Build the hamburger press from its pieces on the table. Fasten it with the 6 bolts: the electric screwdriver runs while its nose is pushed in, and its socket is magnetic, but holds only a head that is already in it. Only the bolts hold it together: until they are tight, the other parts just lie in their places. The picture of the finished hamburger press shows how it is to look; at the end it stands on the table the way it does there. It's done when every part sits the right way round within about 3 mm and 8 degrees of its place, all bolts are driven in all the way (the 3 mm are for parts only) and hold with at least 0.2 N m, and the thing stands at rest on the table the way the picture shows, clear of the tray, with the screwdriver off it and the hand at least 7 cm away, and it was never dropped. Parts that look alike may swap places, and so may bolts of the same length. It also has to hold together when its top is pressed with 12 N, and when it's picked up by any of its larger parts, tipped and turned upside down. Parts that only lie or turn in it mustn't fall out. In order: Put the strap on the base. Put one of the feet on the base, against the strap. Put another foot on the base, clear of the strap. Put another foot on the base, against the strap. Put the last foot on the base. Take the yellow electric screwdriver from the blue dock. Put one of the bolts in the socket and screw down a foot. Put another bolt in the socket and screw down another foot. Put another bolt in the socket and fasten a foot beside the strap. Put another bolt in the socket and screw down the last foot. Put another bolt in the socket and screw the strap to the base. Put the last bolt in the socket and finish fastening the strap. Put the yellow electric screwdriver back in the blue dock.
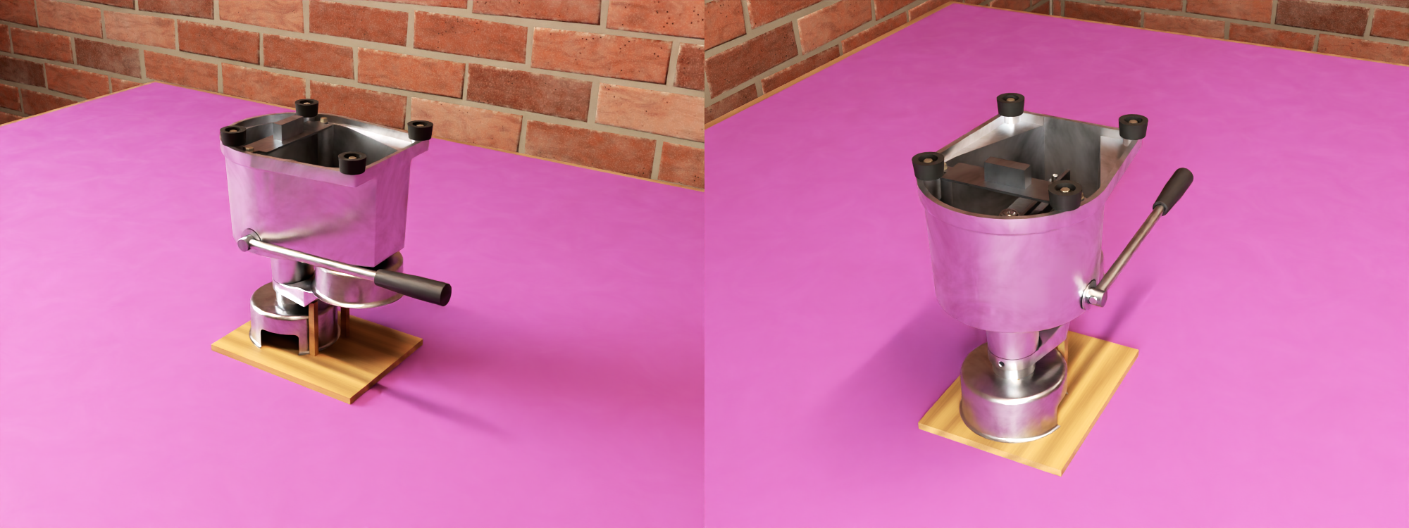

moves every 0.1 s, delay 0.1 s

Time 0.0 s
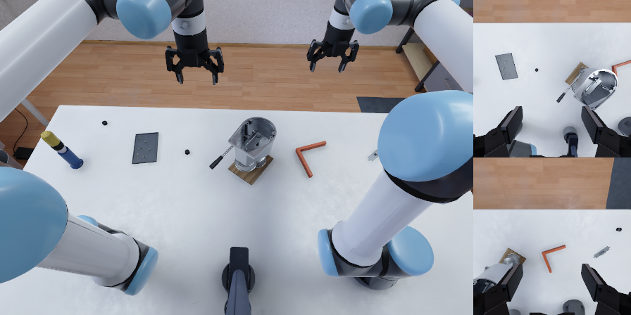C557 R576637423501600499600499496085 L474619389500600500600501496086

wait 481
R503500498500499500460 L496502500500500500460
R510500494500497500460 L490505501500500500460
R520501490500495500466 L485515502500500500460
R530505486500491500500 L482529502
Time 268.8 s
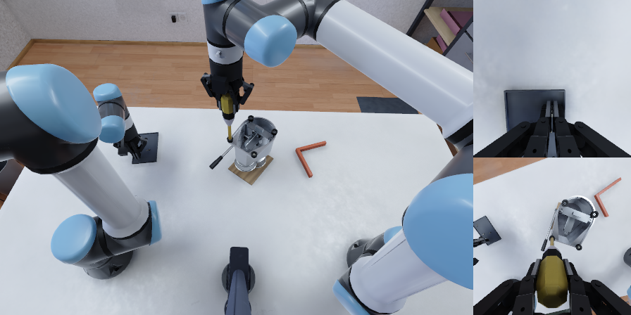C557 R496625371501600499594499467034 L402708385501599484400500490002

hold
hold
hold
hold
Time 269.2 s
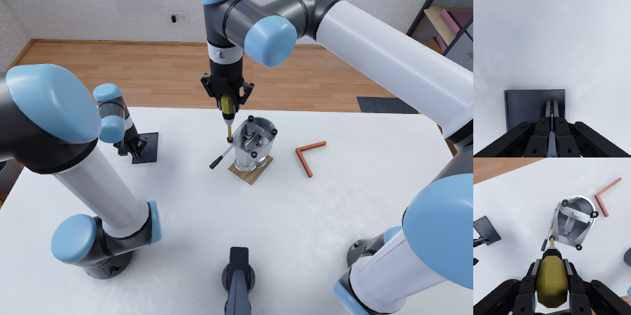C557 R496625371501600499594499467034 L402708385501599484400500490002

hold
R499505500
hold
hold
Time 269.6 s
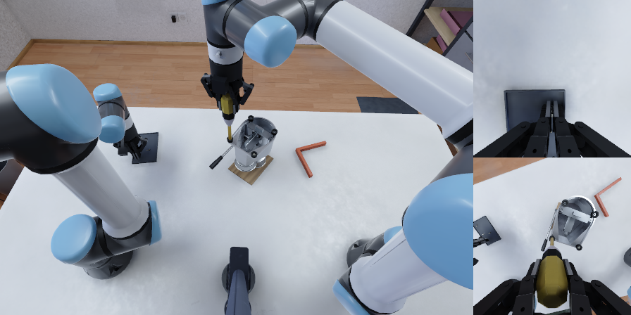C557 R496625371501600499594499467034 L402708385501599484400500490002

hold
hold
hold
hold
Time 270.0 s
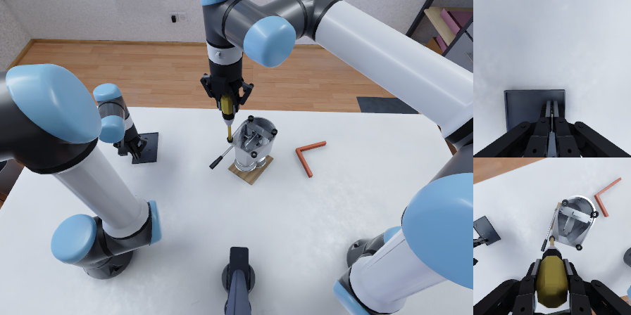C557 R495625371501600499594498467034 L402708385501599484400500490002

R500504500
hold
R500505500
hold
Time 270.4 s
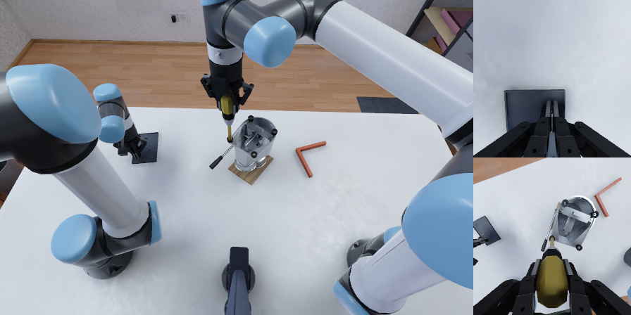C557 R495625371501600499594499467034 L402708385501599484400500490002

hold
hold
hold
hold
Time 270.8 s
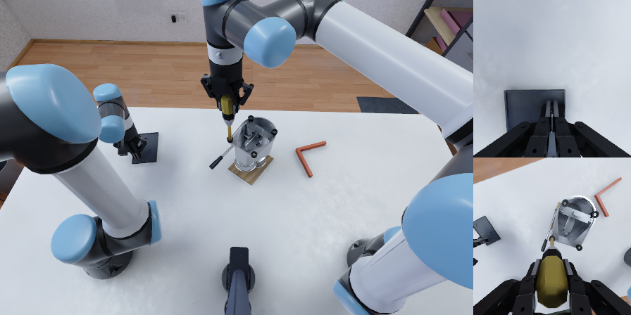C557 R495626371501600499594499467034 L402708385501599484400500490002

R500505500
hold
hold
hold
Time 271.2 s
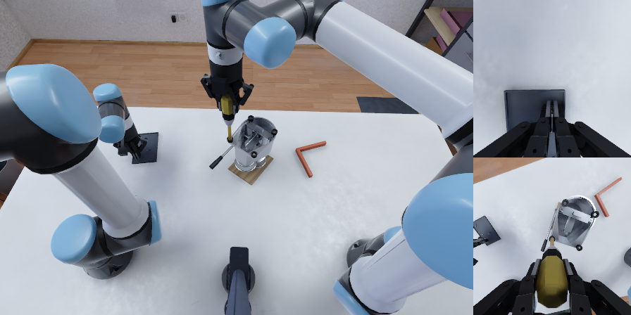C557 R496626371501600499594499467034 L402708385501599484400500490002

hold
hold
R500505500
hold
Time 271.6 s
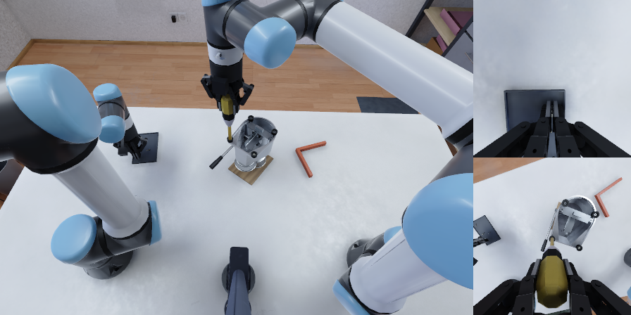C557 R496626371501600499594499467034 L402708385501599484400500490002

hold
hold
hold
hold
hold
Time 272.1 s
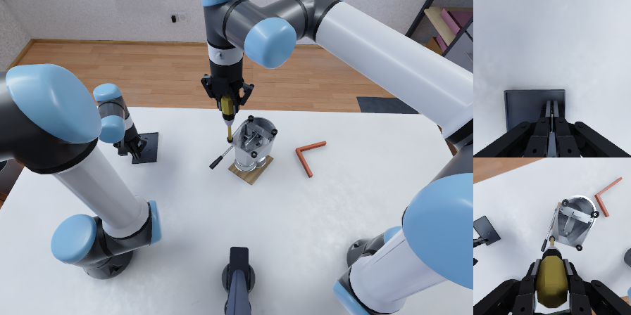C557 R496626371501600499594499467034 L402708385501599484400500490002

hold
R499501500
R499495500
R499486500
R499479500
R500475500
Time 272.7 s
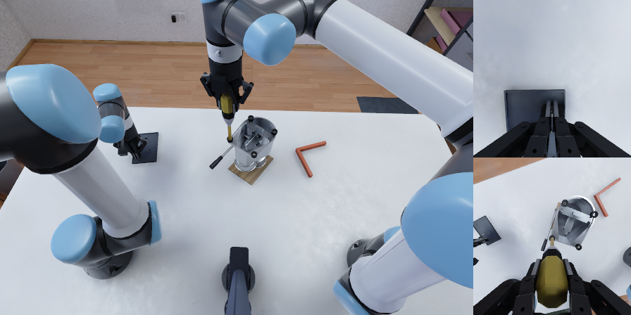C557 R495622371501600499594499467034 L402708385501599484400500490002

R500481500
R500488500
hold
hold
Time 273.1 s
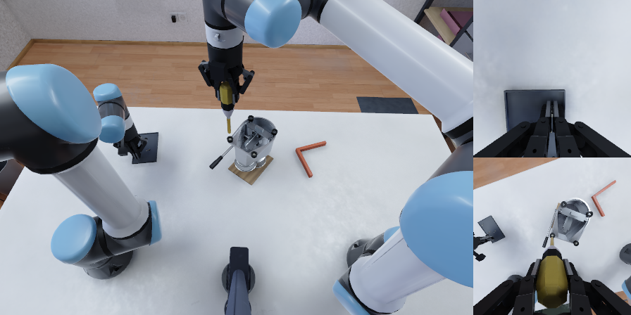C557 R495615371501600499594499467034 L402708385501599484400500490002

hold
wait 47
R497499502500499500500 L500497500
R491501505500497500500 L501489500
R484507510499494500500 L504482501499503499500
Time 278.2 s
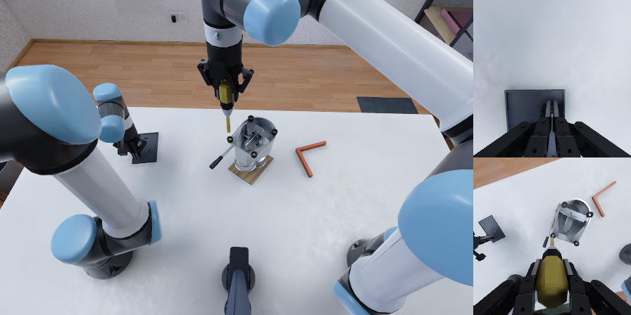C557 R494615371501600499595499468034 L402707385501599484400500490002

R477516515499491500500 L509480501498510494500
R474525518500490500500 L517483500496520488500
R473533517501490500500 L527487500494530482500
R475536515500491501500 L535490501494537477500
